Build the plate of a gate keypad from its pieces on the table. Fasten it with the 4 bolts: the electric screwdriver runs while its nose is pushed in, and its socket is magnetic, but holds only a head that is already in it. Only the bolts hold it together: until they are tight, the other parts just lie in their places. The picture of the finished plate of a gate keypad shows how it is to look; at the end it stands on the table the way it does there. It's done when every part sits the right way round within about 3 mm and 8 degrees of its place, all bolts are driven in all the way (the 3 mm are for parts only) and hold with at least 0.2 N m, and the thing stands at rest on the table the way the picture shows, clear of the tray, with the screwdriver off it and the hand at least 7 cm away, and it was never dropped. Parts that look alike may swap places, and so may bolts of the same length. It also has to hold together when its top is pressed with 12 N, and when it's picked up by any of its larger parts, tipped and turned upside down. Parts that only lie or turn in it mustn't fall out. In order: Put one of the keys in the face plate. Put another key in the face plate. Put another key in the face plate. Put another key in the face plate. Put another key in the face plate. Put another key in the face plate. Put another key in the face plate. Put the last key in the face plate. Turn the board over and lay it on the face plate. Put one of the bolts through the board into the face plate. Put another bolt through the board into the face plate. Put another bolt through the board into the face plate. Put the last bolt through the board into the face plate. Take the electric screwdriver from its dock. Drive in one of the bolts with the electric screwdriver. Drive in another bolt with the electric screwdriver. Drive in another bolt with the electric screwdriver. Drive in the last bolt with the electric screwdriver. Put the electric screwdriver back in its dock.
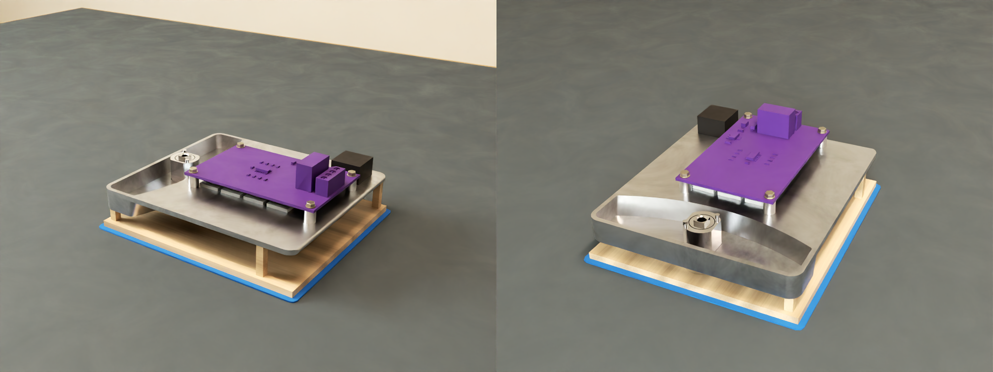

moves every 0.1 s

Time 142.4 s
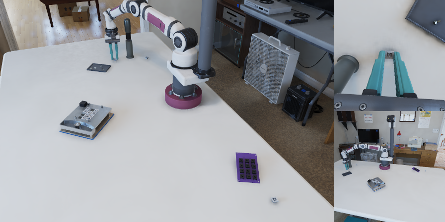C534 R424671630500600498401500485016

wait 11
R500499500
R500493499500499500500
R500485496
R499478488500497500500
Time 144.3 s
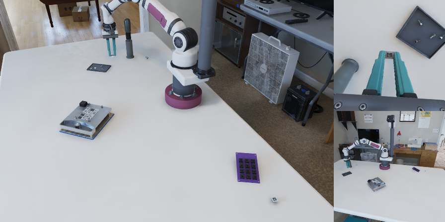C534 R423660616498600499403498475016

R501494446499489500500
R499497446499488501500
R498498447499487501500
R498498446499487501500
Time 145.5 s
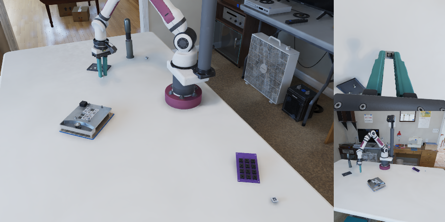C534 R423656549492600498432493427016

R499497444499486502500
R497498445498486501500
R496498446498486501500
R497499445498487502500
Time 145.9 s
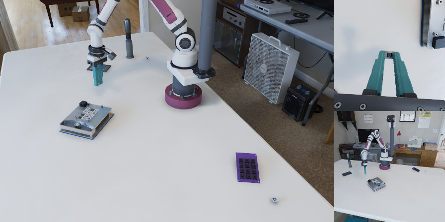C534 R422655527491600496447492415016

R499499444499488502500
R500500445499489501500
R500502448499490501500
R500506455498492501500
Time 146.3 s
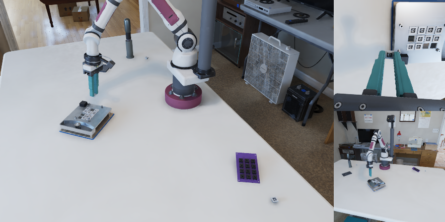C534 R422655505490599495461491408016

R501510462498493501500
R500513473499495501500
R500514484
R500510493499498500500
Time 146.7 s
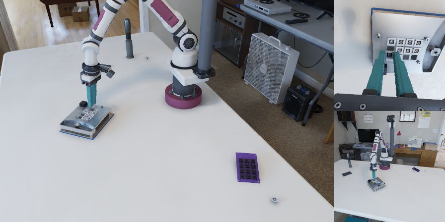C534 R422660494489599494467490406016

R500504497499499500500
hold
R500500500
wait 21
R500501500
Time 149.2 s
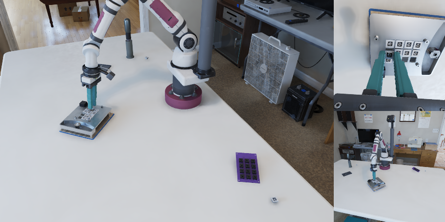C534 R422661493489599493468490406016

R500504500500501499500
R500507500500501498500
R498507500
R497505500
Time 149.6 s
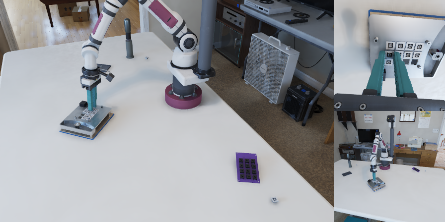C534 R422663493491599493467490406016

R498503500
R500502500
R502501501
R503501501
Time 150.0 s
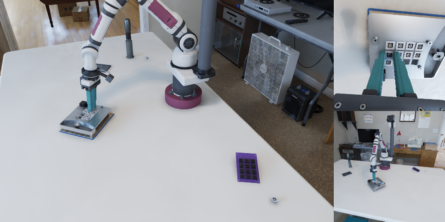C534 R422664493491599493467490406016

R502501501
R502501501
hold
R501501501500500499514
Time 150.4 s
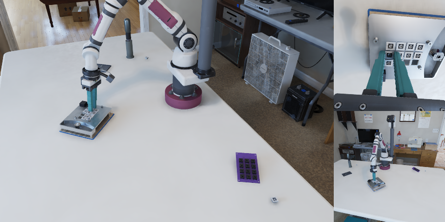C534 R422664493490599492467489406016

R501501501500500499505
hold
hold
hold
hold
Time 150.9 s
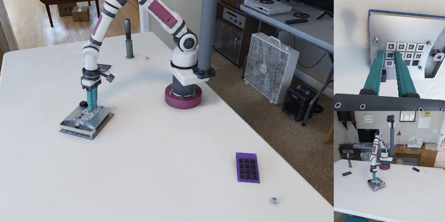C534 R422664494491599492467490406021

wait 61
R501497502
R502489504
R504482511501501500500
R507480521
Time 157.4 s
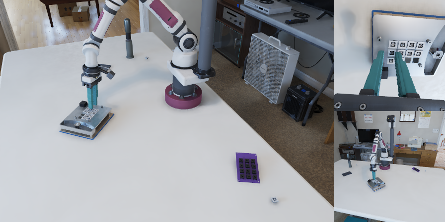C534 R423660496491599493467490406021

R510484533500502499509
R514491543500503499500
R517496550501503498500
R519499554502503498500
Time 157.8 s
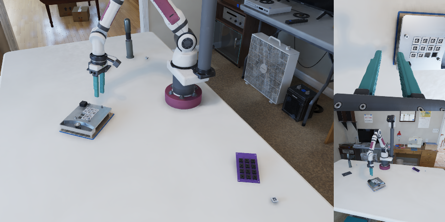C534 R429656512491599493464490407030

R519501555502504498500
R518501555502504498500
R518501555502504498500
R519501554502504498500
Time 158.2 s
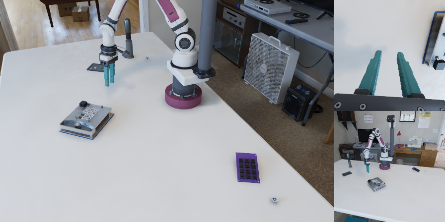C534 R436656534493600494459491409030

R520502555502504498500
R519501556502504498500
R519502557502505498500
R519503556503505498500
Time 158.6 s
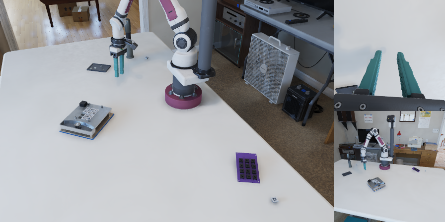C534 R444656556494600494454492412030

R519504556503504497500
R519503556503504497500
R519501557502504498500
R518500558502504498500
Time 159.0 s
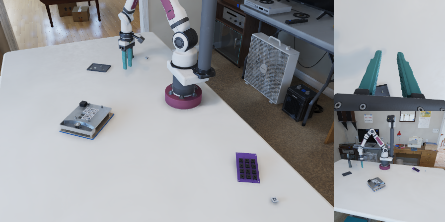C534 R451657579497600496449494414030

R518501558502504498500
R518502556503504497500
R519502554503504497500
R520501554502504498500
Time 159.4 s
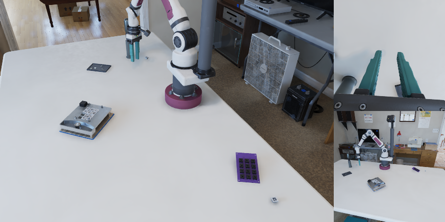C534 R458658601499600497444497417030

R521502554502504498500
R520503554502503498500
R518504550502503499500
R516506544502502499500
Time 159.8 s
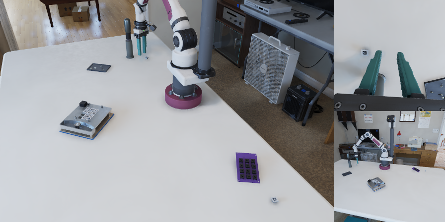C534 R466659622501600497440498420030

R513507536502502499500
R509509527
R505508518
R502505509
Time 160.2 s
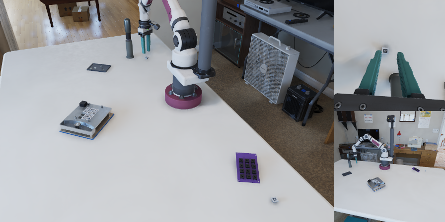C534 R470662634501600498439499421030

hold
R500500501
hold
hold
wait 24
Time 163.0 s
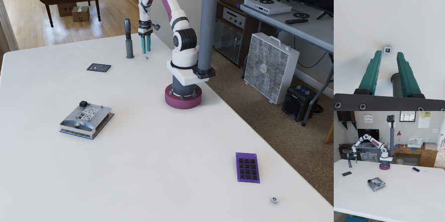C534 R470662635501600499439500421030

R500503500
R500508501
R501514502
R501518502
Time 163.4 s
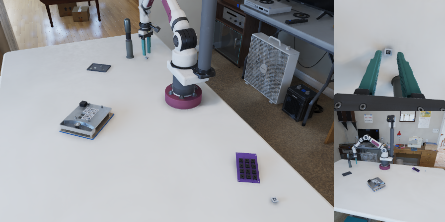C534 R471666635501600499439500421030

R501518502
R500514501
R500508500
hold
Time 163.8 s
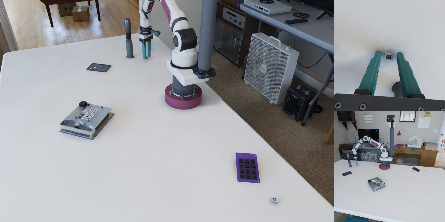C534 R471671635501600499439500421030

hold
hold
R500500500500500500480
hold
hold
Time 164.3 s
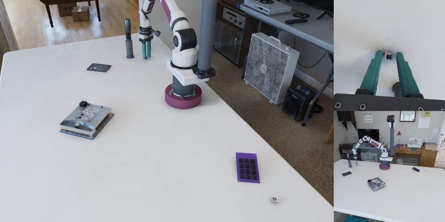C534 R471671635501600499439500421021

hold
hold
hold
R500500500500500500493
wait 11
R500498500
R499491498
